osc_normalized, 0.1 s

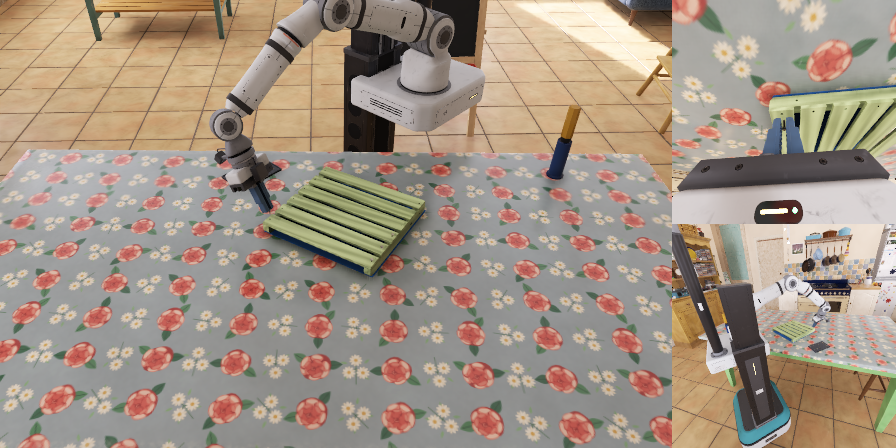R 77 -658 830, 43 9 -90, -21 98 0, 6. Base. Camera 957 -1316 1672, -54 55 -64, 72 69 0

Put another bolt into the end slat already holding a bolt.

[0.002, -0.004, -0.017, 0.000, 0.000, 0.000, 1.00, 0.000, 0.000, 0.000]
